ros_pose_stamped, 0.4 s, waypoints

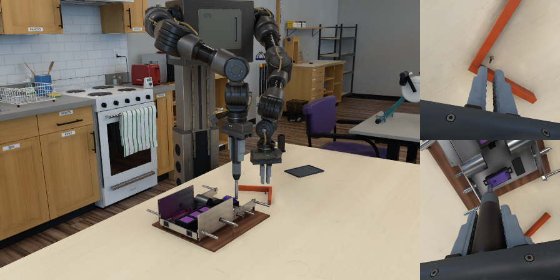R 588 -221 208, 0 0 -100, -99 -10 0, 30. L 494 -26 53, -1 0 -100, -36 -93 1, 10. Base. Camera 1646 -928 602, -84 48 -26, 50 87 -2
right_pose: {position: {x: 0.5881, y: -0.2206, z: 0.2076}, orientation: {x: 0.743, y: -0.669, z: 0.000, w: 0.002}}
right_gripper: {position: 0.0301}
left_pose: {position: {x: 0.4937, y: -0.0257, z: 0.0526}, orientation: {x: 0.983, y: -0.185, z: -0.002, w: 0.002}}
left_gripper: {position: 0.0100}
base: {forward: 0.0000, left: 0.0000, turn_left: 0.000}

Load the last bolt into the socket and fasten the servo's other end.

right_pose: {position: {x: 0.5883, y: -0.2195, z: 0.2483}, orientation: {x: 0.743, y: -0.669, z: 0.001, w: 0.001}}
right_gripper: {position: 0.0001}
left_pose: {position: {x: 0.4956, y: -0.0271, z: 0.0541}, orientation: {x: 1.000, y: 0.020, z: -0.001, w: 0.001}}
